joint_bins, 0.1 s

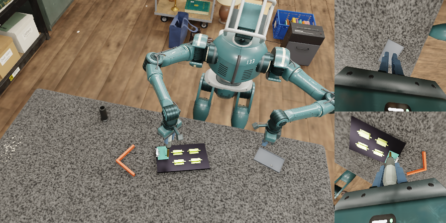R joints 109 38 -111 75 -73 86 -23, 554 -258 220, 0 0 -100, 83 -56 -1, 27. L joints 89 52 -88 112 -89 92 -35, 421 210 171, -1 0 -100, -100 10 1, 10. Torso joints 355. Base. Camera 1270 -137 1359, -61 -12 -79, -23 97 3

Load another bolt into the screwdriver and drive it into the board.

128 128 128 128 128 128 128 0 128 128 128 128 128 128 128 23 128 128 128 128
